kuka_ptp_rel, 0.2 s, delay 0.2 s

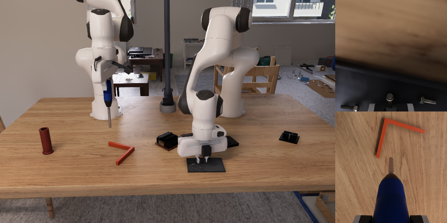R joints 10 -20 4 144 2 56 -68, 470 -260 306, 0 0 -100, 99 -17 0, 35. L joints 28 36 -3 119 4 25 35, 586 118 21, 1 0 -100, -22 98 0, 10. Camera 1541 -49 631, -92 3 -38, 3 100 0

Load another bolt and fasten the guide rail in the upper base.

R: GRIP(0.0)
L: PTP_REL {A1 -0.06, A2 0.20, A3 0.01, A4 -0.18, A5 0.01, A6 -0.01, A7 -0.06}
L: GRIP(9.8)
